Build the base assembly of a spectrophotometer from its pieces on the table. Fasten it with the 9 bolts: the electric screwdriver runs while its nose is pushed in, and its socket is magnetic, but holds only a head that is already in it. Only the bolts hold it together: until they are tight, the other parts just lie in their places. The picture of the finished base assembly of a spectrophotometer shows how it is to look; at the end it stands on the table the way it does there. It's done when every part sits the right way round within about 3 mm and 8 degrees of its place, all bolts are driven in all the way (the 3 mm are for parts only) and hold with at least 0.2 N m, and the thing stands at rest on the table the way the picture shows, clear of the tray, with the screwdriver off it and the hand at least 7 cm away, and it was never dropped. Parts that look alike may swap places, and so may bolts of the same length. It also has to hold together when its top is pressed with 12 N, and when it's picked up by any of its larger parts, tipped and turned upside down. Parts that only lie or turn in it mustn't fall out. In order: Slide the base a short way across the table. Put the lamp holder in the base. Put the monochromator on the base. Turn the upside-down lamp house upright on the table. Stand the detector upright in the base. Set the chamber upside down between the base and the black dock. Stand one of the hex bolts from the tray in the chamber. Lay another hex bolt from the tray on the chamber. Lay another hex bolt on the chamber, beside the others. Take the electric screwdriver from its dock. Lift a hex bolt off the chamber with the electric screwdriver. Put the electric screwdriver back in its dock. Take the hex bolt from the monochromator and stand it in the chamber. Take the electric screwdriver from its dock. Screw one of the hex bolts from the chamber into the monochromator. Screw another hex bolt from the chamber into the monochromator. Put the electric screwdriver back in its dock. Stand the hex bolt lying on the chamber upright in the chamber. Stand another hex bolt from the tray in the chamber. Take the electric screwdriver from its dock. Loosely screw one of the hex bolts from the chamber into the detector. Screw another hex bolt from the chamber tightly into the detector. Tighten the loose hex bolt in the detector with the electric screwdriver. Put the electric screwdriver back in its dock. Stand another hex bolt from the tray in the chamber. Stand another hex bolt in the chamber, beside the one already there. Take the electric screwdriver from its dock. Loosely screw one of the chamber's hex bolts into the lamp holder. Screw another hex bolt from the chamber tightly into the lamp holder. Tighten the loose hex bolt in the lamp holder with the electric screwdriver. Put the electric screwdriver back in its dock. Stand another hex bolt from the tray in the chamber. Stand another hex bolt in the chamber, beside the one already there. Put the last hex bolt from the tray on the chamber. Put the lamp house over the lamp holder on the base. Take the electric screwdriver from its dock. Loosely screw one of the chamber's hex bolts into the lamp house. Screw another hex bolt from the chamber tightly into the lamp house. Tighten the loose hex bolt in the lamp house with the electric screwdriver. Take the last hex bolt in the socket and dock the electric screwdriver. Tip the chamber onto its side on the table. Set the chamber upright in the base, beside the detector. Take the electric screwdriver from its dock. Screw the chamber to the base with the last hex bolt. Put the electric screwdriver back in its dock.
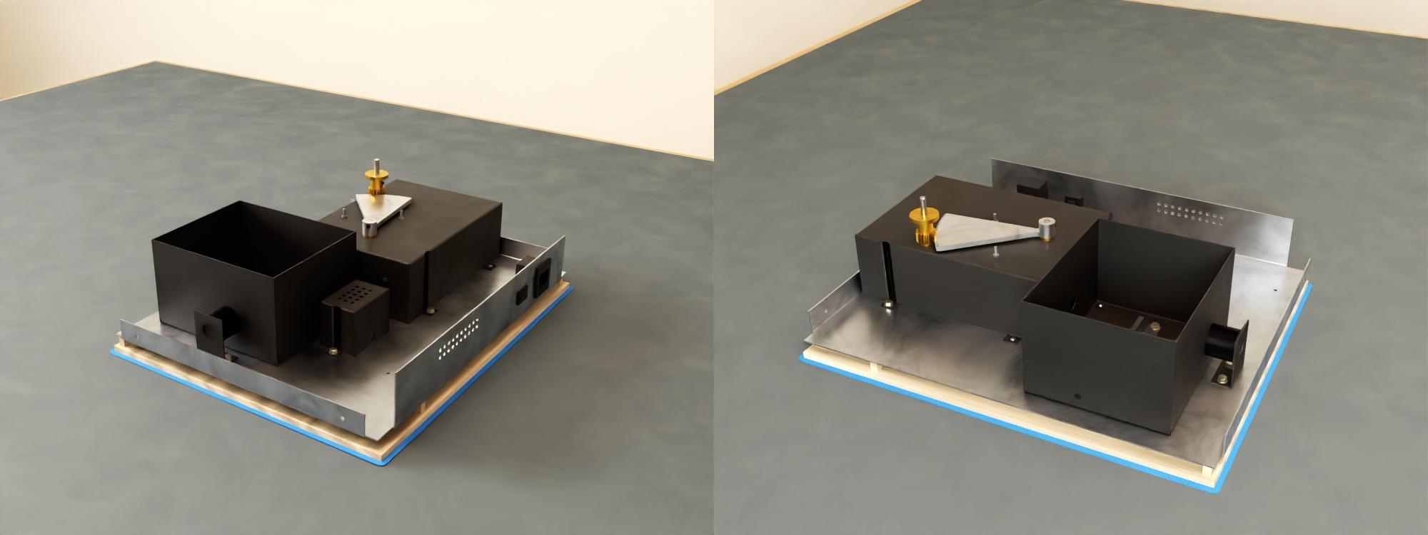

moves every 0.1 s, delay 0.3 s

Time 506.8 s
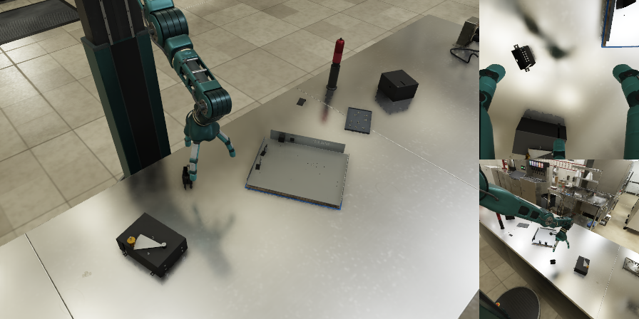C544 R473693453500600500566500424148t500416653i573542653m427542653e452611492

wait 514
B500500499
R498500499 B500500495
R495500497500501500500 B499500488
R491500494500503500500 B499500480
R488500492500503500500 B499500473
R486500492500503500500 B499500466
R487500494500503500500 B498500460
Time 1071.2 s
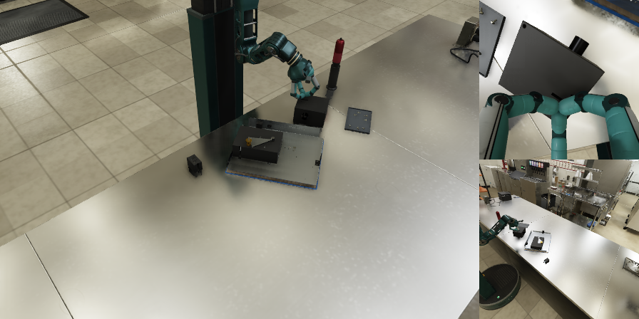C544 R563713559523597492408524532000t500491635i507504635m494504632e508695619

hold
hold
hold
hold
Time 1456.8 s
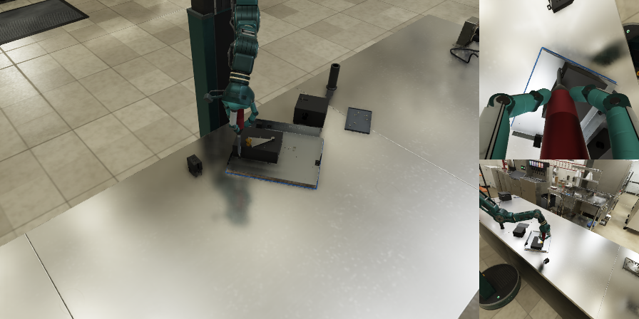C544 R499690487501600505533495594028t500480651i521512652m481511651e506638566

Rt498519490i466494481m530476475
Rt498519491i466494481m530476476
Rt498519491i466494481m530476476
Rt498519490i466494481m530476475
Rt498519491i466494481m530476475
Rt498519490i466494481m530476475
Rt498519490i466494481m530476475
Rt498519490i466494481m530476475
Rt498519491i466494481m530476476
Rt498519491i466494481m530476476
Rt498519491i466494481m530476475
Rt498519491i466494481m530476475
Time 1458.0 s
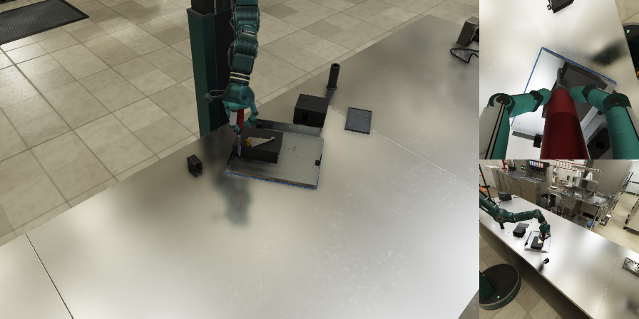C544 R499690487501600505533495594028t500480651i521512652m481511651e506638566

Rt498519491i466494481m530476475
Rt498519490i466494481m530476475
Rt498519490i466494481m530476475
Rt498519491i466494481m530476475
Rt498519491i466494481m530476475
Rt498519491i466494481m530476475
Rt498519491i466494481m530476475
Rt498519491i466494481m530476475
Rt498519491i466494481m530476475
R501502501t498519491i466494481m530476475
R502505502t498519491i466494481m530476475
R502506503t498519491i466494481m530476475
R501504503499500501500t498519491i466494481m530476475
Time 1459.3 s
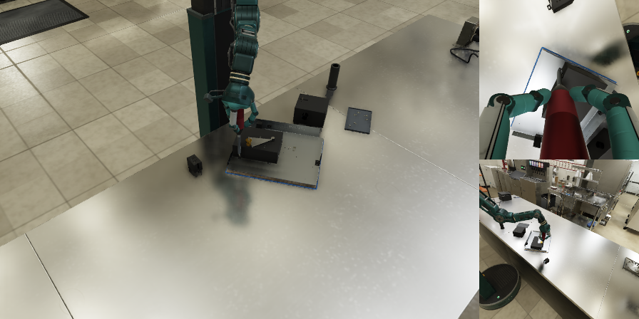C544 R499690487501600505533495594028t500480651i521512652m481511651e507638566

R500503502t498519491i466494481m530476475
R500503502t498519491i466494481m530476475
Rt498519491i466494481m530476475
Rt498519491i466494481m530476475
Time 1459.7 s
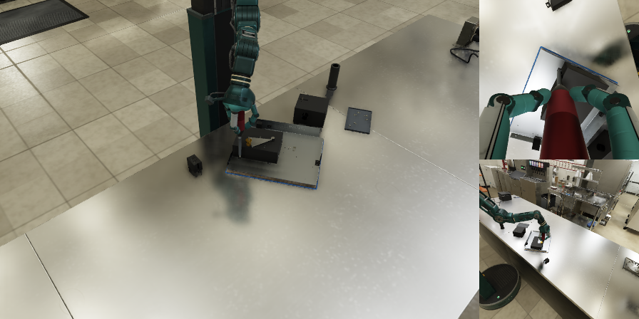C544 R499692488500600505533495594028t500480651i521512652m481511651e507639568

Rt498519491i466494481m530476475
Rt498519491i466494481m530476475
Rt498519491i466494481m530476475
Rt498519491i466494481m530476475
Rt498519491i466494481m530476475
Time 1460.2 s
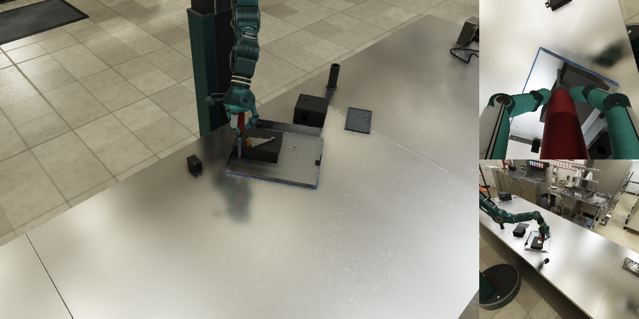C544 R499693488500600505533496594028t500480651i521512652m481511651e507639568

Rt498519491i466494481m530476475
Rt498519491i466494481m530476475
R500499500t498519491i466494481m530476475
Rt498519491i466494481m530476475
Rt498519491i466494481m530476475
R500498500t498519491i466494481m530476475
Rt498519491i466494481m530476475
Rt498519491i466494481m530476475
Rt498519491i466494481m530476475
Rt498519491i466494481m530476475
R500499500t498519491i466494481m530476475
R500500499t498519491i466494481m530476475
R500501499t498519491i466494481m530476475
R500501500t498519491i466494481m530476475
Rt498519491i466494481m530476475
R500499501t498519491i466494481m530476475
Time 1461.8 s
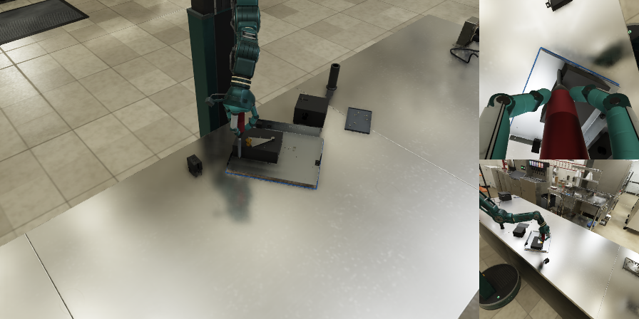C544 R499694488500600505533496594028t500480651i521512652m481511651e507639568

Rt498519491i466494481m530476475
Rt498519491i466494481m530476475
Rt498519491i466494481m530476475
Rt498519491i466494481m530476475
Rt498519491i466494481m530476475
Rt498519491i466494481m530476475
Rt498519491i466494481m530476475
Rt498519491i466494481m530476475
Rt498519491i466494481m530476475
Rt498519491i466494481m530476475
Rt498519491i466494481m530476475
Rt498519491i466494481m530477475
Rt498519491i466494481m530477475
Rt498519491i466494481m530476475
Rt498519491i466494481m531476475
Rt498519491i466494481m530477475
Rt498519491i466494481m530477476
Rt498519491i466494481m530477476
Rt498519491i466494481m531476475
Rt498519491i466494481m531476475
Rt498519491i466494481m530477475
Rt498519491i465494481m530477476
Rt498519491i465494481m530477476
Rt498519491i465494481m531477475
Rt498519491i466494481m531476475
Rt498519491i466494481m530477475
Rt498519491i465494481m530477476
Rt498519491i465494481m530477476
Rt498519491i465494481m531477475
Rt498519491i465494481m531477475
Rt498519491i465494481m530477475
Rt498519491i465494481m530477476
Rt498519491i465494481m530477476
Rt498519491i465494481m531477475
Rt498519491i465494481m531477475
Rt498519491i465494481m530477475
Rt498519491i465494481m530477476
Rt498519491i465494481m530477476
Rt498519491i465494481m531477475
Rt498519491i465494481m531477475
Rt498519491i465494481m531477475
R500499501t498519491i465494481m530477476
Rt498519491i465494481m530477476
Rt498519491i465494481m530477476
Rt498519491i465494481m531477475
Rt498519491i465494481m531477475
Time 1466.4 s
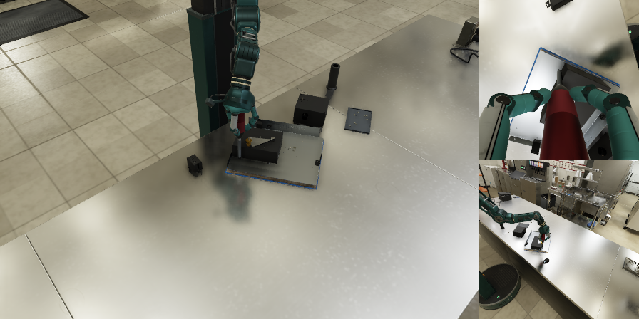C544 R499694488500600505533496594028t500479651i521512652m481511651e507639568

Rt498519491i465494481m530477476
Rt498519491i465494481m530477476
Rt498519491i465494481m530477476
Rt498519491i465494481m531477475
Rt498519491i465494481m531477475
Rt498519491i465494481m530477476
R500500500t498519491i465494481m530477476
R500501500t498519491i465494481m530477476
R500501500t498519491i465494481m531477475
Rt498519491i465494481m531477475
R500500501t498519491i465494481m530477476
Rt498519491i465494481m530477476
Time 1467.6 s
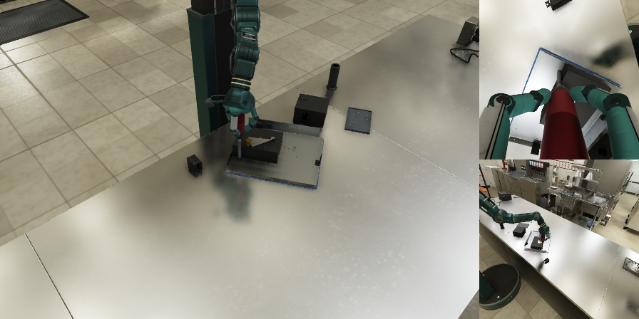C544 R499695488500600505533496594028t500480651i521512652m481511651e507639568

Rt498519491i465494481m530477476
Rt498519491i465494481m530477476
Rt498519491i465494481m530477476
Rt498519491i465494481m530477476
Rt498519491i465494481m530477476
R500501500t498519491i465494481m530477476
R500502500t498519491i465494481m530477476
R500503501t498519491i465494481m530477476
R500505501t498519491i465494481m530477476
R500505501t498519491i465494481m530477476
R500505501t498519491i465494481m530477476
Rt498519491i465494481m530477476
Rt498519491i465494481m530477476
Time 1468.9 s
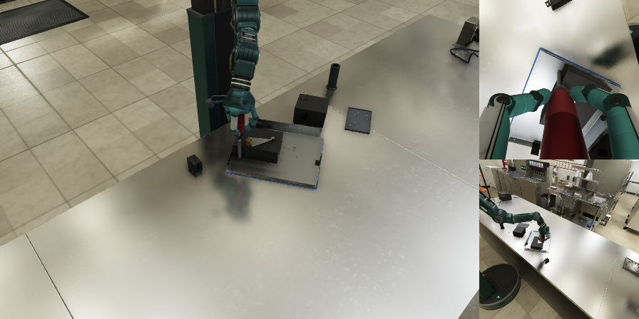C544 R499696488500600504533496594028t500480651i521512652m481511651e507639568

Rt498519491i465494481m530477476
Rt498519491i465494481m530477476
Rt498519491i465494481m530477476
Rt498519491i465494481m530477476
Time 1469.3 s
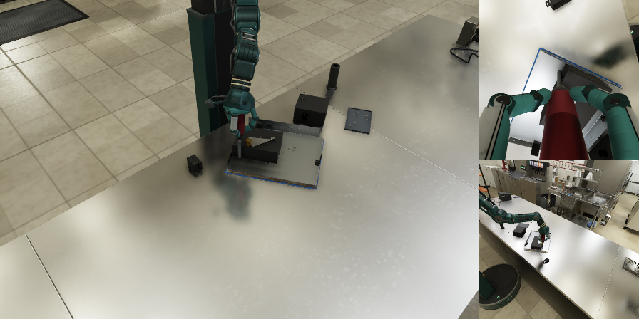C544 R499696488500600504533496594028t500480651i521512652m481511651e507639568

Rt498519491i465494481m530477476
Rt498519491i465494481m530477476
R500502500t498519491i465494481m530477476
R500499500t498519491i465494481m530477476
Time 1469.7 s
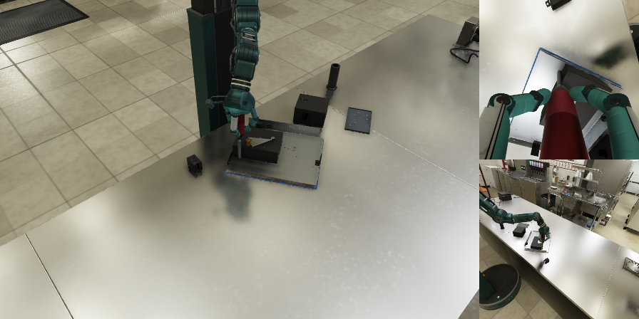C544 R499696488500600504533496594028t500480651i521512652m481511651e507639568

R500498501t498519491i465494481m530477476
Rt498519491i465494481m530477476
R500500500t498519491i465494481m530477476
Rt498519491i465494481m530477476
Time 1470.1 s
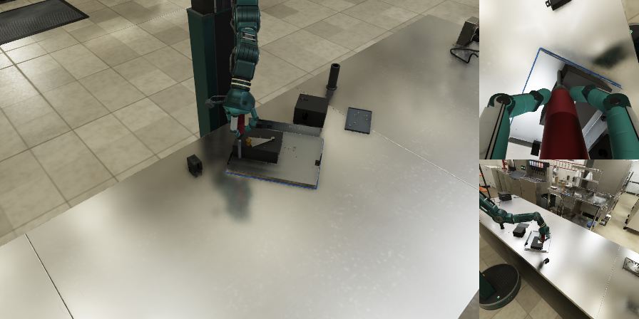C544 R499695488500600505533496594028t500480651i521512652m481511651e507639568

Rt498519491i465494481m530477476
Rt498519491i465494481m530477476
Rt498519491i465494481m530477476
Rt498519491i465494481m530477476
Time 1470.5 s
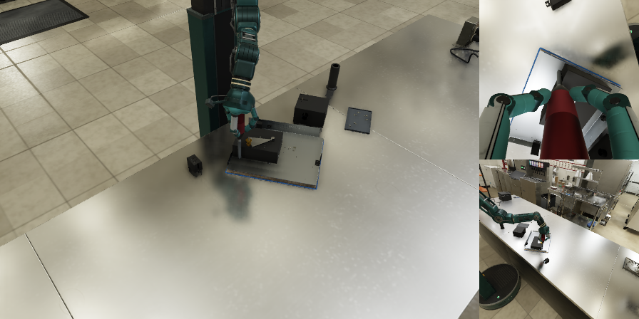C544 R499695488500600504533496594028t500480651i521512652m481511651e507639568

Rt498519491i465494481m530477476
Rt498519491i465494481m530477476
R500502501t498519491i465494481m530477476
R500504501t498519491i465494481m530477476
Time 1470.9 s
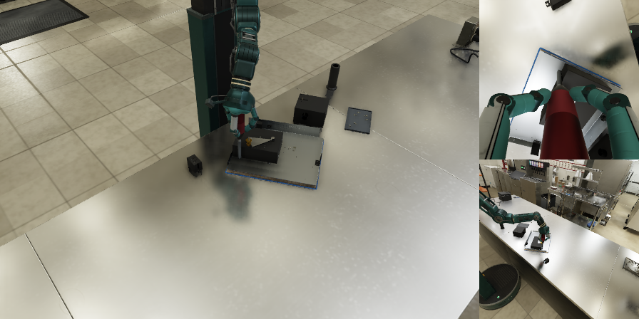C544 R499695488500600505533496594028t500480651i521512652m481511651e507639568

R500505501t498519491i465494481m530477476
Rt498519491i465494481m530477476
R500504500t498519491i465494481m530477476
Rt498519491i465494481m530477476
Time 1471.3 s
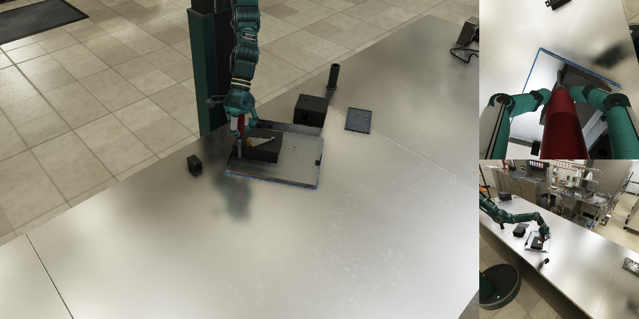C544 R499696488500600504533496594028t500480651i521512652m481511651e507639568

Rt498519491i465494481m530477476
R499504501t498519491i465494481m530477476
Rt498519491i465494481m530477476
R500504501t498519491i465494481m530477477
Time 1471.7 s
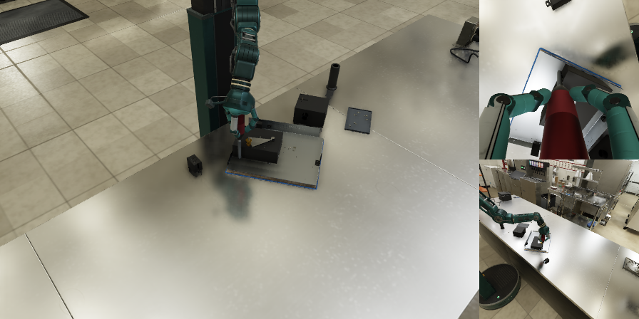C544 R499696488500600504533496594028t500480651i521512652m481511651e507639568

R500504501t498519491i465494481m530478477
Rt498519491i465494481m530477477
Rt498519491i465494481m530477476
Rt498519491i465494481m530477477
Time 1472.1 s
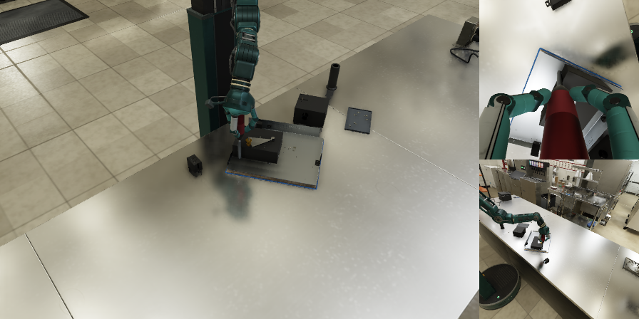C544 R499696488500600504533496594028t500480651i521512652m481511651e507639568

Rt498519491i465494481m530477477
Rt498519491i465494481m530477477
Rt498519491i465494481m530477477
Rt498519491i465494481m530477477
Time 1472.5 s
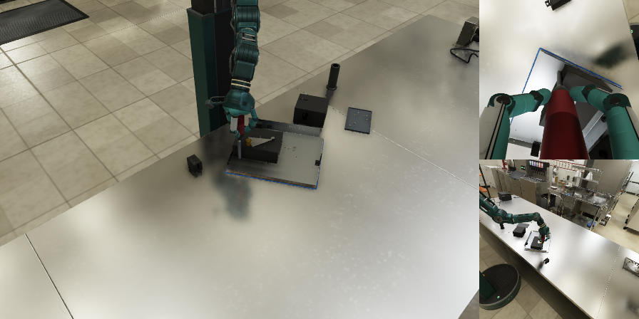C544 R499696488500600504533496594028t500480651i521512652m481511651e507639568

Rt498519491i465494481m530478477
R500504500501500500500t498519491i465494481m529478477
Rt498519491i465494481m529478477
Rt498519491i465494481m530478477
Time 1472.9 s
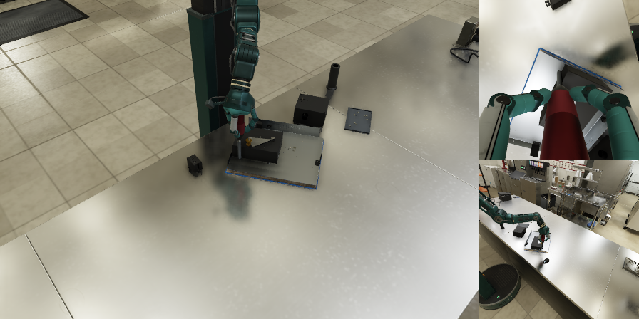C544 R499696488500600504533496594028t500480651i521512652m480511651e507639568

R500503501t498519491i465494481m530478477
R500502501t498519491i465494481m530478477
R500499501t498519491i465494481m529478477
R500498501t498519491i465494481m530478477
Rt498519491i465494481m530478477
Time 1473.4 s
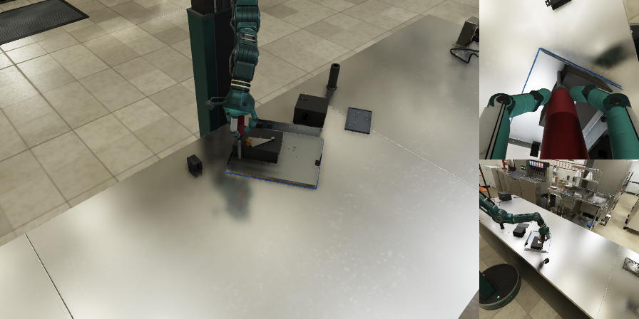C544 R499696488500600505533496594028t500480651i521512652m480511651e507639568

Rt498519490i465494480m530477476
Rt498519491i465494481m530478477
Rt498519491i465494481m530478477
Rt498519491i465494481m530478477
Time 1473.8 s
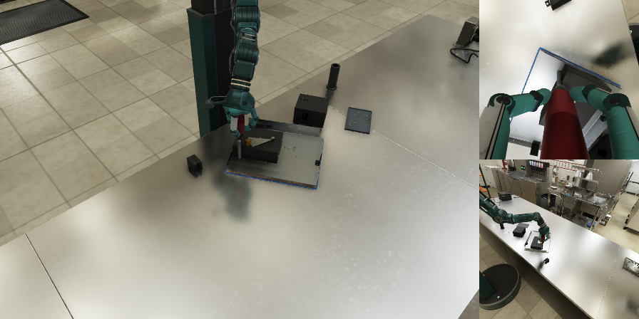C544 R499696488500600505533496594028t500479651i521512652m480511651e507639568

Rt498519491i465494481m530478477
Rt498519491i465494481m530478477
Rt498519491i465494481m530478477
Rt498519491i465494481m530478477
Rt498519491i465494481m530478477
Rt498519491i465494481m530478477
Rt498519491i465494481m530478477
Rt498519491i465494481m530478477
Rt498519491i465494481m530478477
Rt498519491i465494481m530478477
Rt498519491i465494481m530478477
Rt498519491i465494481m530478477
Rt498519491i465494481m530478477
Rt498519491i465494481m530478477
Rt498519491i465494481m530478477
Rt498519491i465494481m530478477
Rt498519491i465494481m530478477
Rt498519491i465494481m530478477
Rt498519491i465494481m530478477
Rt498519491i465494481m530478477
Rt498519491i465494481m530478477
Rt498519491i465494481m530478477
Rt498519491i465494481m530478477
Rt498519491i465494481m530478477
Rt498519491i465494481m530478477
Rt498519491i465494481m530478477
Rt498519491i465494481m530478477
Rt498519491i465494481m530478477
Rt498519491i465494481m530478477
Rt498519491i465494481m530478477
Rt498519491i465494481m530478477
Rt498519491i465494481m530478477
Rt498519491i465494481m530478477
Rt498519491i465494481m530478477
R500494500t498519491i465494481m530478477
R500487500t498519491i465494481m530478477
R500474499t498519491i465494481m530477476
R499464499t498519491i465494481m530477476
R500455498t498519490i465494481m530478476
R501450499t498519490i465494480m530478476
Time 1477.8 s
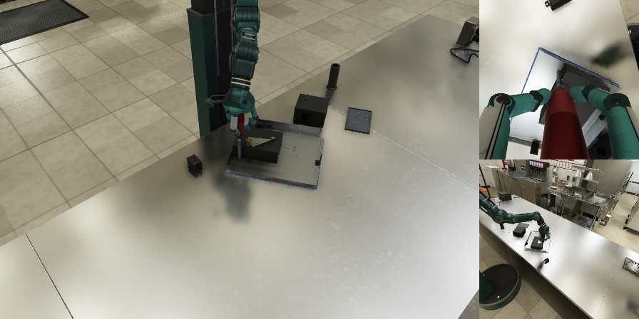C544 R499693488500600505533495594028t500479651i521512652m481511651e507639568

R511460511502498499500t498519490i465494480m530478476
R523477527503495499500t498519490i465494480m530478476
R532491539503492499500t498519490i465494480m530478476
R535495542502491499500t498519490i465494480m530478476
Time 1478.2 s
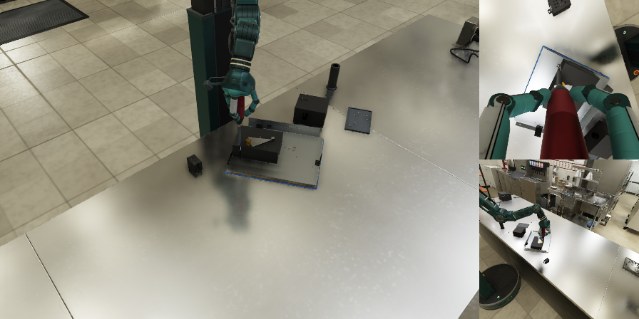C544 R499674488500600505533496594028t500479651i521512652m481511651e507637565

R536498542502491499500t498519490i465494480m530478476
R535499541501491499500t498519490i465494480m530478476
R535499540501490498500t498519491i465494481m530478476
R535499540501489498500t498519491i465494481m530478476
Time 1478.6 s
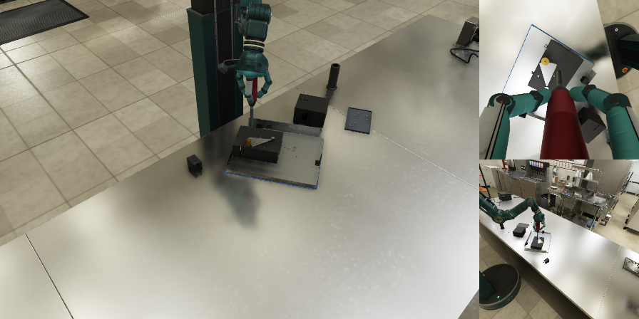C544 R513670504501600508522492597028t500479651i521512652m481511651e513644575

R535499540500488499500t498519491i465494481m530478476
R535499541500488499500t498519491i465494481m530478476
R535498541500487499500t498519491i465494481m530477476
R534498541500486499500t498519491i465494481m530477476
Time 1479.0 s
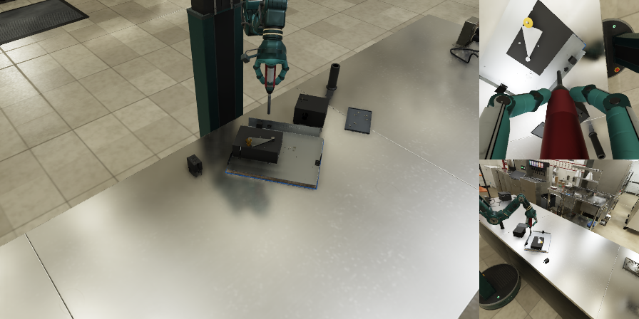C544 R529669521501600508506492599028t500479651i521512652m481511651e517649587

R534498541500485500500t498519491i465494481m530478476
R535498541500484500500t498519490i465494481m530478476
R535498541500483499500t498519491i465494481m531477476
R535498541500483499500t499519491i465494481m531477476
